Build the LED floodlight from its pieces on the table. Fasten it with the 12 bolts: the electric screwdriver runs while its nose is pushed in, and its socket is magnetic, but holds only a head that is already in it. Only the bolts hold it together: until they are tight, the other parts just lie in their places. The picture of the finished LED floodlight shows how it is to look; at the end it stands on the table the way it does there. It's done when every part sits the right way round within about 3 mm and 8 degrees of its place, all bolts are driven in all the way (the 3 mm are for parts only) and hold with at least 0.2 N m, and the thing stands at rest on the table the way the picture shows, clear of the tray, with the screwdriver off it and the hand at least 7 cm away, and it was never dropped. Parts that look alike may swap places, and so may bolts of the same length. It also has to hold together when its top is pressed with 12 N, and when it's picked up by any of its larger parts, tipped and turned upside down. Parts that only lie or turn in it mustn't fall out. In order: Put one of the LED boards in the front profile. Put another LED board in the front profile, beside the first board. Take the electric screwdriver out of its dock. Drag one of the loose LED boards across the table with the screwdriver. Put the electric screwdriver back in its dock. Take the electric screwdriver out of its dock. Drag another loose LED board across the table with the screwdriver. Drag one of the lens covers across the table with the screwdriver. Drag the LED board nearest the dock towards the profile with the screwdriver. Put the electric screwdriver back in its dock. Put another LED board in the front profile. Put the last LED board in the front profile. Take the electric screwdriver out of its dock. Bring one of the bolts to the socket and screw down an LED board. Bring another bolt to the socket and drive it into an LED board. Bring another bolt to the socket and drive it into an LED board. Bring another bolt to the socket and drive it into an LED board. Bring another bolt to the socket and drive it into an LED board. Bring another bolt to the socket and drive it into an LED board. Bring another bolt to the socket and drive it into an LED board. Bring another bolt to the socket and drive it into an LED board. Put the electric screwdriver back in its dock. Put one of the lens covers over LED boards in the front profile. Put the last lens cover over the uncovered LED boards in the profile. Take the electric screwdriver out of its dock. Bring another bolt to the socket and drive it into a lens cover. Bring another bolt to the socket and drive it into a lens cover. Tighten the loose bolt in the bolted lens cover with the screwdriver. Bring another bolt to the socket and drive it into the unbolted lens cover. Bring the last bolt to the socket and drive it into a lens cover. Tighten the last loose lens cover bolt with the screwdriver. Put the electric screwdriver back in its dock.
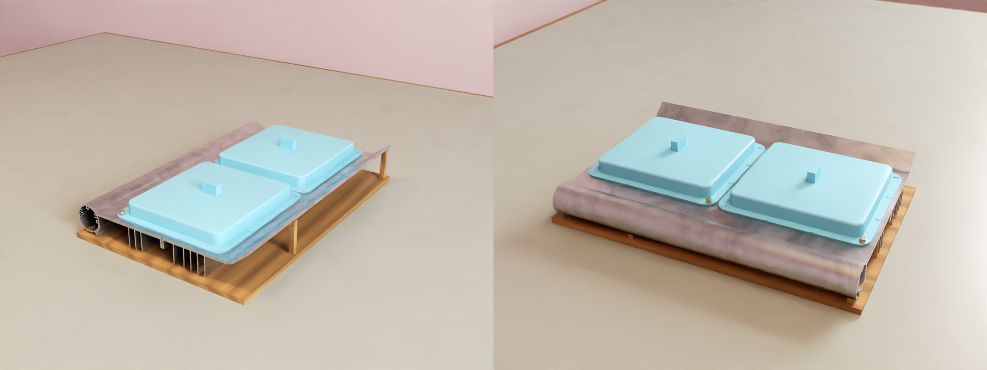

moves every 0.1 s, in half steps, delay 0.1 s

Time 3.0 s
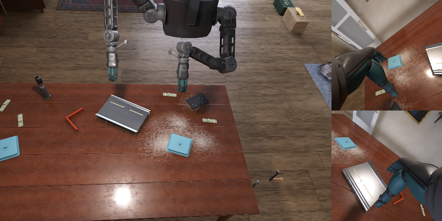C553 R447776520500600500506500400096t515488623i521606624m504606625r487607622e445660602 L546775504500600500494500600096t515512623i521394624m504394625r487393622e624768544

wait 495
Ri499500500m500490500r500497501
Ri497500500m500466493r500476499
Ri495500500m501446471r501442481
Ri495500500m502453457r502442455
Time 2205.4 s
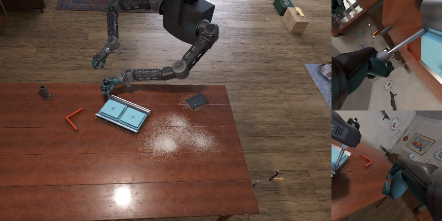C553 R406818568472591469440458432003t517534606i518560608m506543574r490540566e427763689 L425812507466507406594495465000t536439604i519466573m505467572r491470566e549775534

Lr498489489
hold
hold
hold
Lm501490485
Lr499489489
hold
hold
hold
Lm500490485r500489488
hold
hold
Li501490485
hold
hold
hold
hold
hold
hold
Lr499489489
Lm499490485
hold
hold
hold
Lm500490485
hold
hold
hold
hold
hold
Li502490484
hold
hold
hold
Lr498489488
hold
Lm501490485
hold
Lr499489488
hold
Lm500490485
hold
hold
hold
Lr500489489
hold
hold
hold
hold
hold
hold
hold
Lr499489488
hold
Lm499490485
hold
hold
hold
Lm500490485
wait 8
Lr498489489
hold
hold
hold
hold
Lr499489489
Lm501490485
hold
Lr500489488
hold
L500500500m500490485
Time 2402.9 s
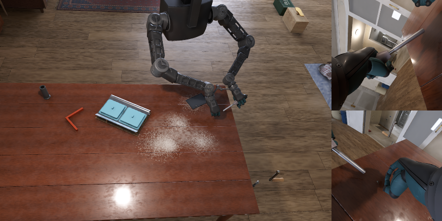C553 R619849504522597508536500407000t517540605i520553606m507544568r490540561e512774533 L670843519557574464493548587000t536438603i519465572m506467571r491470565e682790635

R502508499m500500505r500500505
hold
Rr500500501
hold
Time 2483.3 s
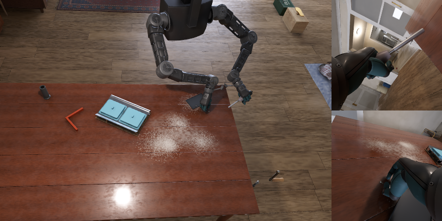C553 R608853514522596483439500421003t517534606i518560608m506543574r490540566e527784541 L679838524557574464492548587000t536438603i520465572m505467571r491470565e687785642

R504520495
R502518499
R501512502 Li501490485
hold
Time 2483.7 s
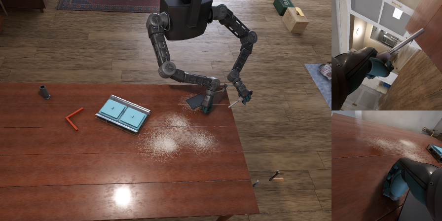C553 R610856513522596483438500421003t517534606i518560608m506543574r490540566e528785542 L679838524557574464492548587000t536438603i520465572m505467571r491470565e687785642

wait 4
Rt501499502i499500501
R500504500 Lm501489490
R500502500
hold
R500502500
Lm500489489
hold
hold
hold
Rt500500501i500497500
Rt500504500i501495500 Lm499489490
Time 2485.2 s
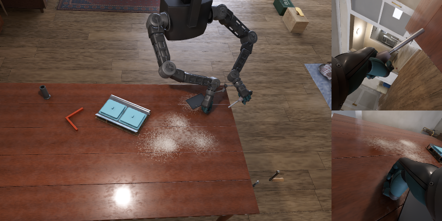C553 R610856513522596483438500421002t518534607i518560608m506543574r490540566e528785542 L679838524557574464492549587000t536438603i519465572m506467571r491470565e687785642

Ri501495500
Ri501495500
Ri500495500
Rt500502500i500498500 Li502490486
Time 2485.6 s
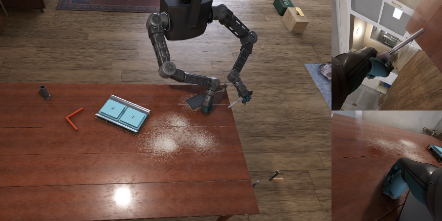C553 R610856513522596483438500421000t518538607i519554608m506543574r490540566e528785542 L679838524557574464492549587000t536438603i519465572m505467571r491470565e687785642

Rt500499499i500498499m500500499
Rt500500498i501498498m500500497r500500497
Rt500502499i501496498m500500497
R500496500m500500497r500500497 Lm500489489
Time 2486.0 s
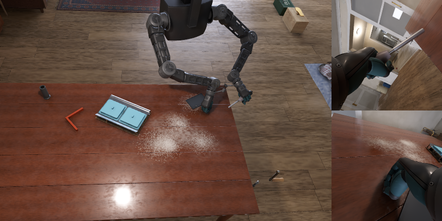C553 R610856513522596483438500421000t518538605i520551607m506543572r490540564e528785542 L679838524557574464492548587000t536438603i520465572m505467571r491470565e687785642

R499490498m500500497r500500497
R499484498t500502499m500500497e498488492
R500480500m500500497r500501498
R500478500m500501498r500501498
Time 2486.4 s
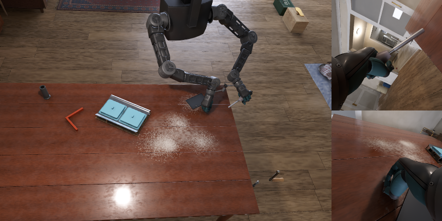C553 R609853513522596483438500421000t518538606i520551608m506543568r490540561e528784541 L679838524557574464492549587000t536438603i520465572m505467571r491470565e687785642

R500480500
R502488499r500501499
R502496499
hold
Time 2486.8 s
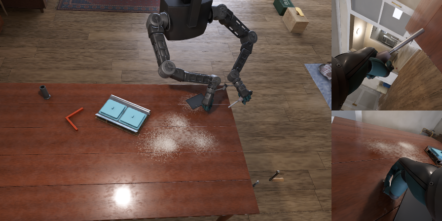C553 R610850513522596483438500421000t518538606i520551608m506544567r490542559e527782540 L679838524557574464492548587000t536438603i520465572m505467571r491470565e687785642

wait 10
Lm501489490
hold
hold
hold
Lm500489489
hold
hold
hold
Lm499489489
hold
hold
hold
hold
hold
hold
hold
hold
hold
Ri500497498
hold
Lm500489490
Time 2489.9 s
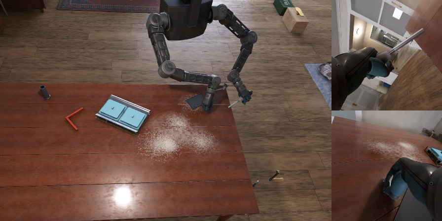C553 R610850513522596483438500421000t518538606i519551607m506544567r490542559e527782540 L679838524557574464492548587000t536438603i520465572m505467571r491470565e687785642

hold
hold
Li501491485
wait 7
Lm500489489
hold
hold
hold
hold
hold
Li502490486
hold
hold
R504494498500496500500
R509482495504486500500
